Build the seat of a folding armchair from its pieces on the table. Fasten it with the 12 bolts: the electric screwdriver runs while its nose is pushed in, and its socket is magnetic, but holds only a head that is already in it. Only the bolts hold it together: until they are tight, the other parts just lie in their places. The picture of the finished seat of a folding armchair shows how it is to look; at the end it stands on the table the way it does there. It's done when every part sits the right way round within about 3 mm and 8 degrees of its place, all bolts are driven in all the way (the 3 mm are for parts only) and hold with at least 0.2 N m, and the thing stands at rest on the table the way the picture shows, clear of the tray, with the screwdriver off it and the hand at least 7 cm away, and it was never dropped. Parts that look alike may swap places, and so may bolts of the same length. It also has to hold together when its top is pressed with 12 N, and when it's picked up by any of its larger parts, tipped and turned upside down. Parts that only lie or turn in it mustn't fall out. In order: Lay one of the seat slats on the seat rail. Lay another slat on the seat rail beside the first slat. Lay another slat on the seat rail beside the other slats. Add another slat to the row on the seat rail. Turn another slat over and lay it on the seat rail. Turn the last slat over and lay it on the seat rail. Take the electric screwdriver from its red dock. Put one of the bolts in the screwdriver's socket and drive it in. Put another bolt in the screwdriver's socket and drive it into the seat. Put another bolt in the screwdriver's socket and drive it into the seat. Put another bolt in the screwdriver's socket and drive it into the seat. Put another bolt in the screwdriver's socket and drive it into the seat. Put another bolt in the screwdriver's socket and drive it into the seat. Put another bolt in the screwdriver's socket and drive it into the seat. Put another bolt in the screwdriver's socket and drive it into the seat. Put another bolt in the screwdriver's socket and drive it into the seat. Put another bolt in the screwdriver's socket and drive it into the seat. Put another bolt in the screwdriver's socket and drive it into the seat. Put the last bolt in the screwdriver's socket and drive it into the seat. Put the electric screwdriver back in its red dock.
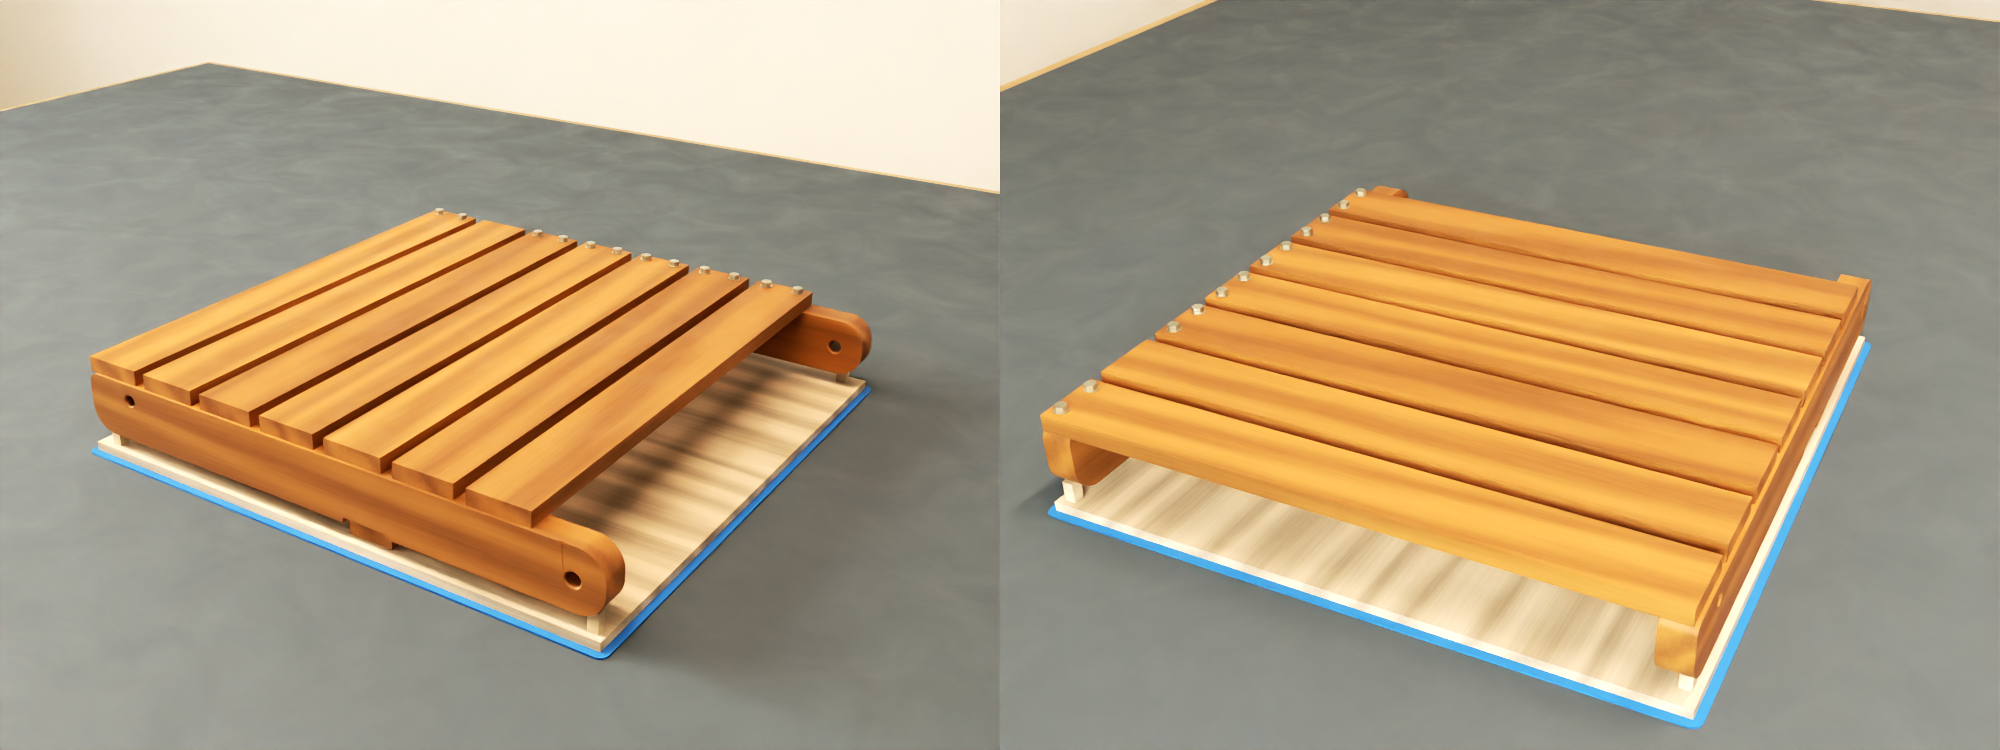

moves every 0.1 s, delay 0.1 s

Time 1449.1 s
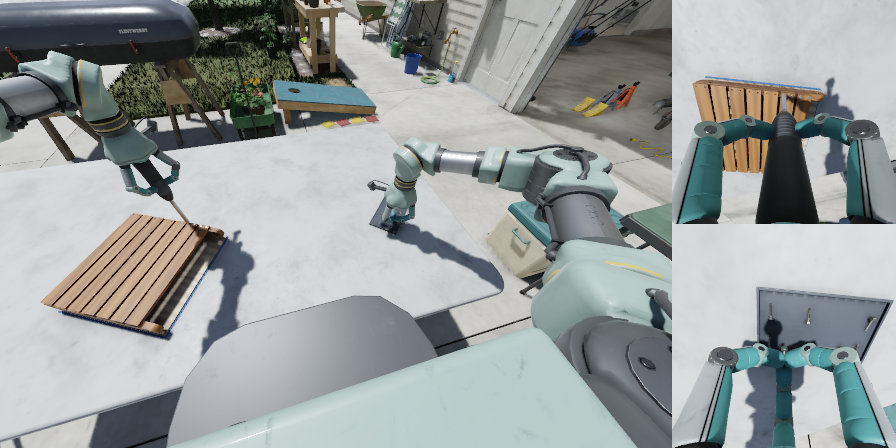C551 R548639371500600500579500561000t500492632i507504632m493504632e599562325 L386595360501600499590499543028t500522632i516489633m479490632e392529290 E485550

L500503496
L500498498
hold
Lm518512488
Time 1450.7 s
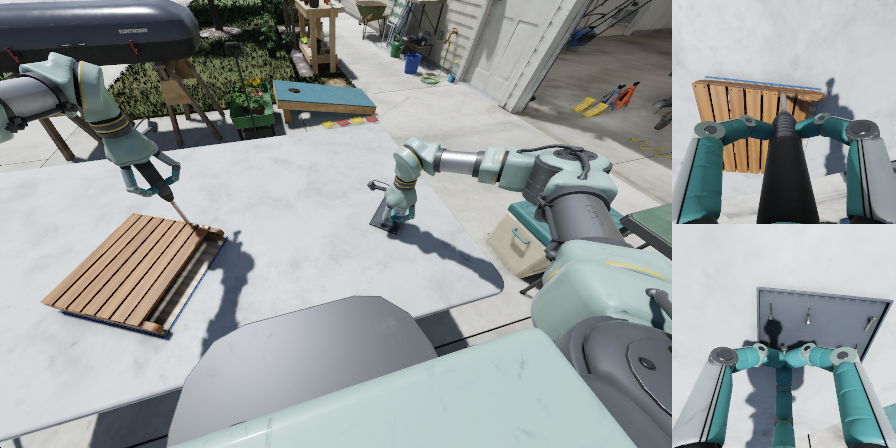C551 R548639371500600500579500561000t500492632i507504632m493504632e599562326 L386595360501600499590499543028t500522632i516489633m479490632e392529290 E485550

hold
hold
hold
hold
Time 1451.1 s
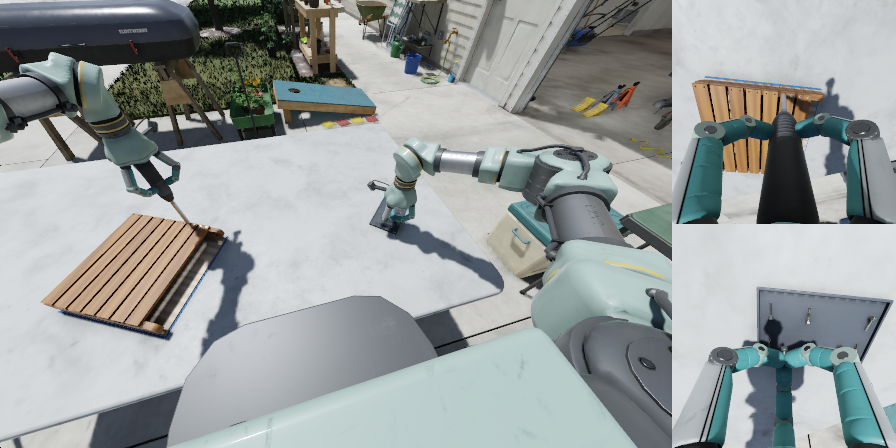C551 R548639371500600500579500561000t500492632i507504632m493504632e599562326 L386595360501600499590499543028t500522632i516489633m479490632e392529290 E485550

hold
hold
hold
hold
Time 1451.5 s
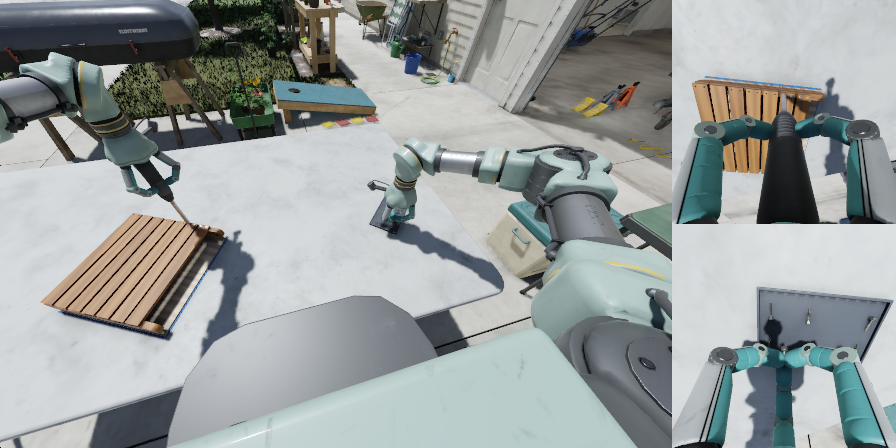C551 R548639371500600500579500561000t500492632i507504632m493504632e599562326 L386595360501600499590499543028t500522632i516489633m479490632e392529290 E485550

hold
hold
hold
hold
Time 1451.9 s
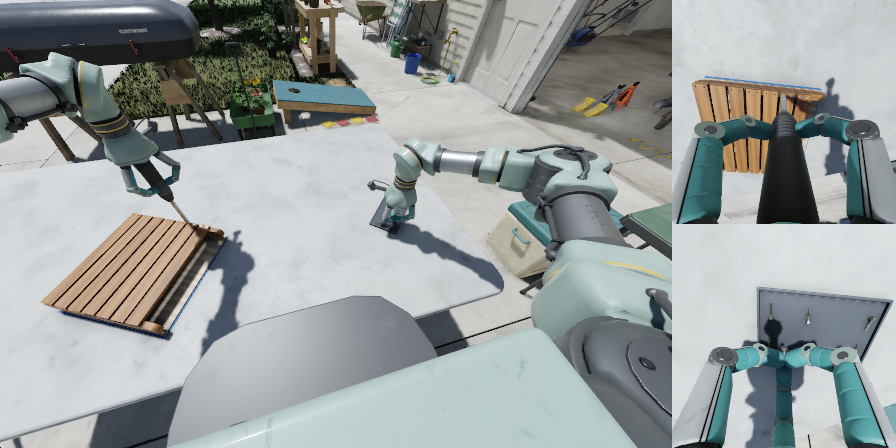C551 R548639371500600500579500561000t500492632i507504632m493504632e599562326 L386595360501600499590499543028t500522632i516489633m479490632e392529290 E485550

hold
hold
L501500498t500492495i490507494m510506495
L500503498t500501500i499500500m501500500
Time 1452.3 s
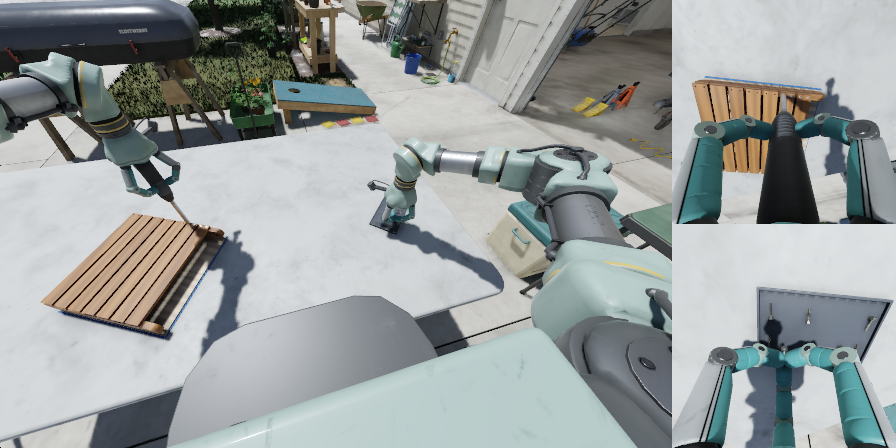C551 R548639371500600500579500561000t500492632i507504632m493504632e599562326 L386595360501600499590499543028t500522632i516489633m479490632e392529290 E485550

L500506498t500501500i499500500
L500509498t500499500i499500500m501500500
L500510498i499501500
L500511498i500502499m502499499
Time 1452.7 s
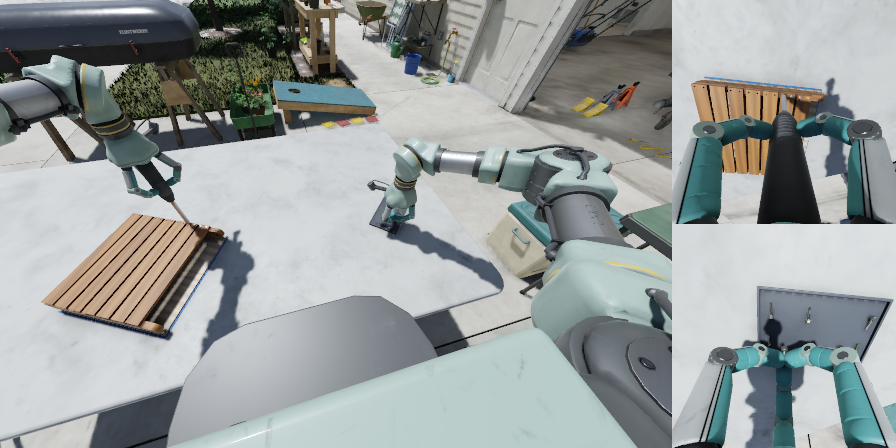C550 R548639372500600500579500561000t500492632i507504632m493504632e599562326 L385596360501600500590499543030t500524633i517488633m478489633e392530291 E485550

L500513497t500497499i497504498m505501498
L499515497t500495498i494506496m508503497
Ri497496498 L499517497t500498499i497503499m504502499
L498518498t500501501i500500501m499500501
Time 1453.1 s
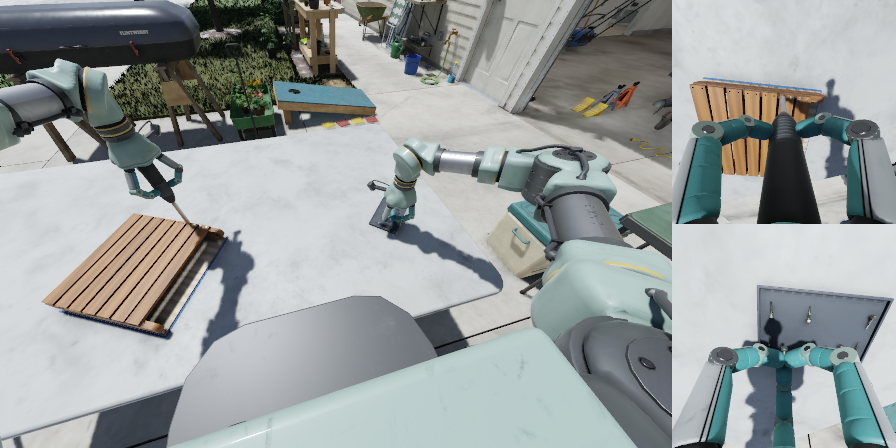C550 R547639372500600501579500561000t500492632i507504632m493504632e598562326 L385597361501600500590499543029t500523632i517488632m479488632e391531291 E485550

L498519498
L498520498
L499520497t500493497i492506495m509504496
L499521497t500487492i484511488m518509489
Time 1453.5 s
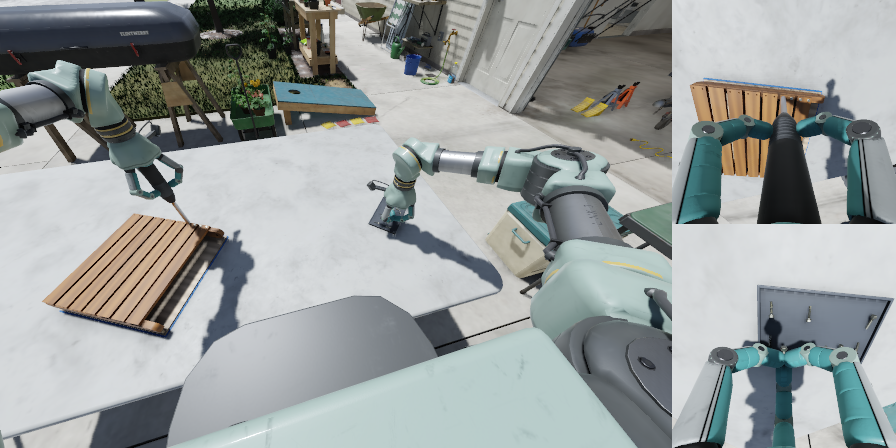C550 R547639372500600501579500561000t500492632i507504632m493504632e597562327 L385597362501600501590499543031t500524633i517488633m477488633e391532292 E485550

Ri497497497 Lt500482488i478514481m524513482
Lt500483489
hold
L498521497
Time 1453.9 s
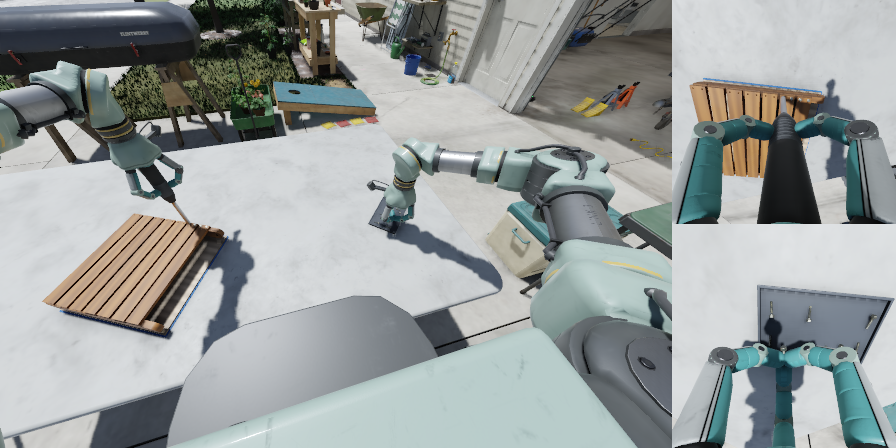C550 R547639372500600501579500561000t500492632i507504632m493504632e597562327 L385597362501600501590499543028t500522632i516489632m479488632e391532292 E485550

hold
L499522496
hold
hold
